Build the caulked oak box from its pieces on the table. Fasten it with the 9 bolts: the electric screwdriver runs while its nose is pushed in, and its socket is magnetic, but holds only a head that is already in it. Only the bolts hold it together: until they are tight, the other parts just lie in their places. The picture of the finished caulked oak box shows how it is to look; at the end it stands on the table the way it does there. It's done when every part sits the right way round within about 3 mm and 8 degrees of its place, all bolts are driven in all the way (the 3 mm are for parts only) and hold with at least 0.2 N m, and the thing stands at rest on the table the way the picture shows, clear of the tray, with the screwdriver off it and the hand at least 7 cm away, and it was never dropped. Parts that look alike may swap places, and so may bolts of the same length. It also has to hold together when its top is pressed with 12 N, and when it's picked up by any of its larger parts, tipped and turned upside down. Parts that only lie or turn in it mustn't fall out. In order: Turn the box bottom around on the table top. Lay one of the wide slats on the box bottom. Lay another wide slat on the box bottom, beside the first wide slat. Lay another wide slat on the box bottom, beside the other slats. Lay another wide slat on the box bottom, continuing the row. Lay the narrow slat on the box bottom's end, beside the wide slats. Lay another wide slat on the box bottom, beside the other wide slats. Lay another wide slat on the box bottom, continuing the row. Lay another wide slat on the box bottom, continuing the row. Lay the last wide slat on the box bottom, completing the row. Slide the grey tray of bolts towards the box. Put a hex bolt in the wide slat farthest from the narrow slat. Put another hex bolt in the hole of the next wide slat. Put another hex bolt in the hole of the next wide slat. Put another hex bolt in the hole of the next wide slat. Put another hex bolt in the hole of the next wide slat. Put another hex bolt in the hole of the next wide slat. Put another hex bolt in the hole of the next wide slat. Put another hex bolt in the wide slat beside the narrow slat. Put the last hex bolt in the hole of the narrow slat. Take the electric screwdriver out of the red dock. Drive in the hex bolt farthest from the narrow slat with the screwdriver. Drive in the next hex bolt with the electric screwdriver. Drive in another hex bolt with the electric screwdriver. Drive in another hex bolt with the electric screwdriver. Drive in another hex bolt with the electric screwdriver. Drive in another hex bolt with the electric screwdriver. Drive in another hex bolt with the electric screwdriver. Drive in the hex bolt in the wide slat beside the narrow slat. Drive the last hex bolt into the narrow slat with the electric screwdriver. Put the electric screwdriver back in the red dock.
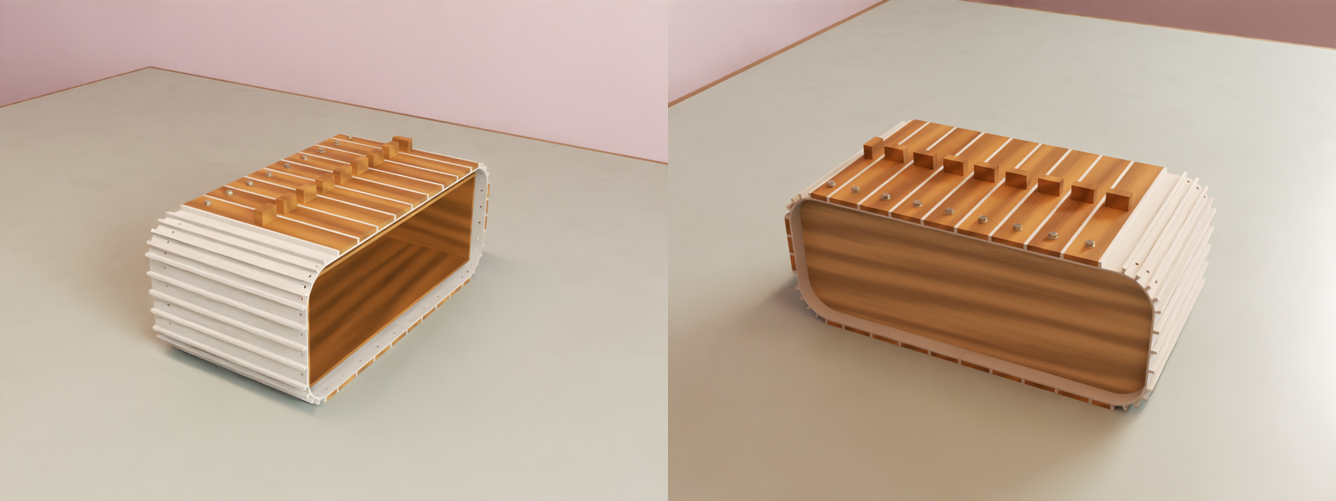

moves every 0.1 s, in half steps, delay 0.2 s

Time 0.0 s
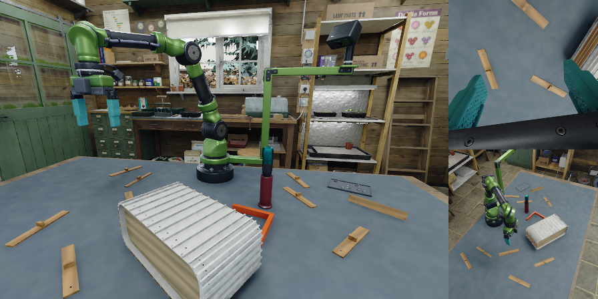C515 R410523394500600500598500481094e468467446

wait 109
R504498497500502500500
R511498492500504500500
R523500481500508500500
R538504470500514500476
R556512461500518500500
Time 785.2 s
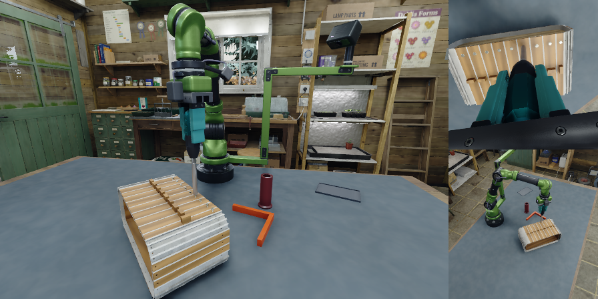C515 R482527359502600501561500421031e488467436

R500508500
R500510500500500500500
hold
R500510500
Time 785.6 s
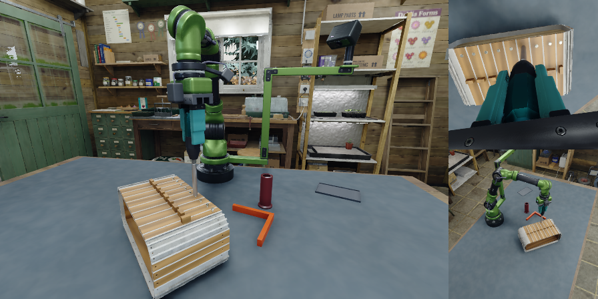C515 R482527359502600501561500421031e488467436

hold
R499510502
hold
R500512500
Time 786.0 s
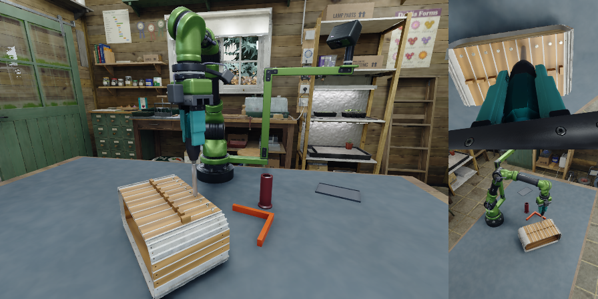C515 R482528359502600501561500421031e488467436

hold
hold
hold
hold
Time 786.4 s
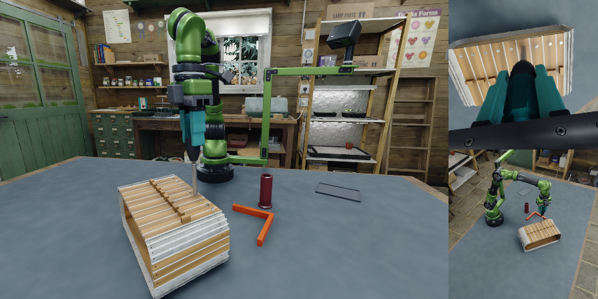C515 R482528359502600501561500421031e488467436

R500512500
hold
hold
R500512500
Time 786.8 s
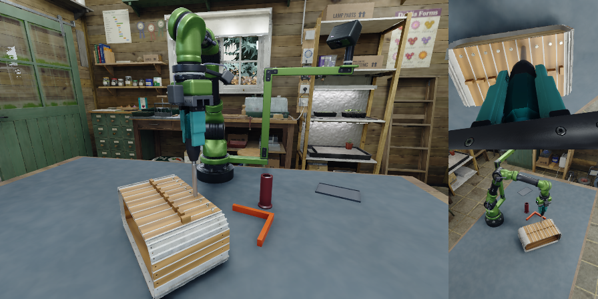C515 R482528359502600501561500421031e488467436

hold
R500514500
hold
hold
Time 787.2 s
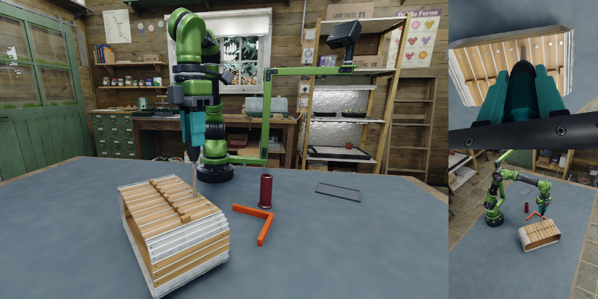C515 R482528359502600501561500421031e488467436

R499512502
hold
hold
R500512500
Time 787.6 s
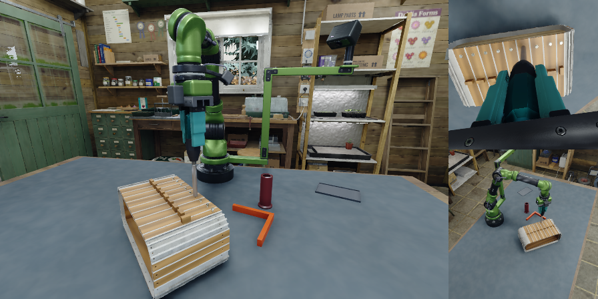C515 R482528359502600500561499421031e488467436

hold
hold
hold
R500512500
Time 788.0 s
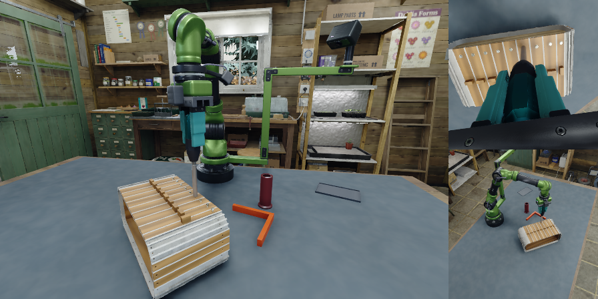C515 R482528359502600501561499421031e488467436

hold
hold
hold
R500512500
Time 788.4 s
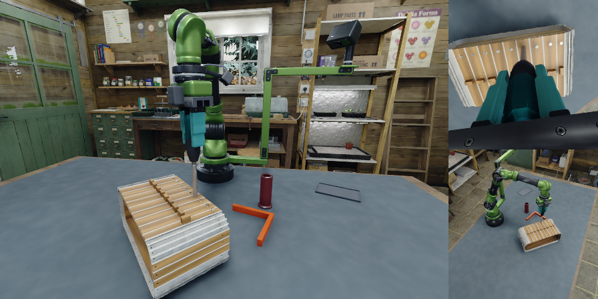C515 R482529359502600501561500421031e488467436

hold
hold
hold
hold
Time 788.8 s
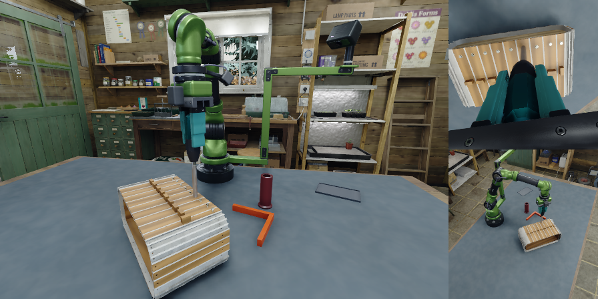C515 R482529359502600501561500421031e488467436

hold
hold
hold
hold
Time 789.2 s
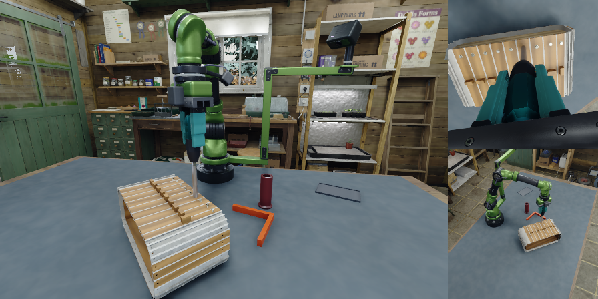C515 R482529359502600501561500421031e488467436

R499512502
hold
hold
hold
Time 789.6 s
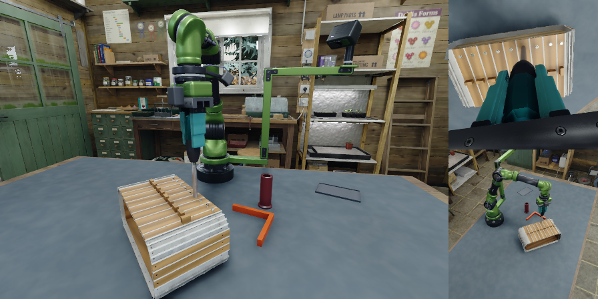C515 R482529359502600500561499421031e488467436

hold
hold
hold
hold
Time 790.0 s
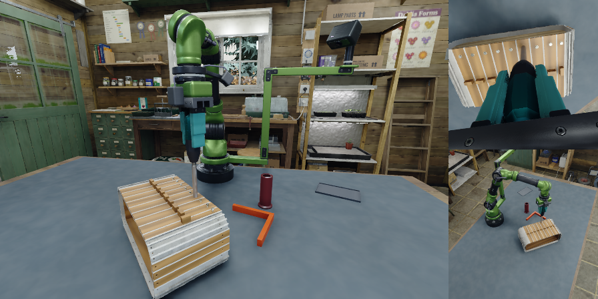C515 R482529359502600500561499421031e488467436

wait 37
R500510500
R500488500500494500500
R501452498500484500500
R503448495500484500500
R507476490
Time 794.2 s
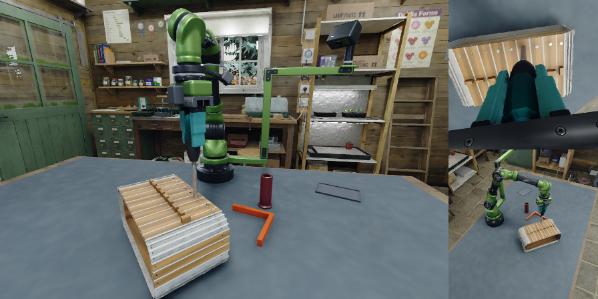C515 R482526359502600501564500423031e488467436

R513502484
R515508479
R515508479
R513506484
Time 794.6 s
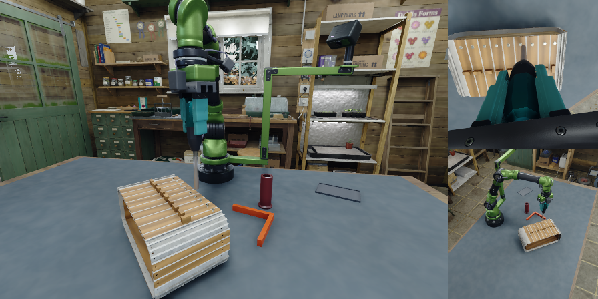C515 R484522356501600501568500427031e489469433

R507504490
hold
hold
hold
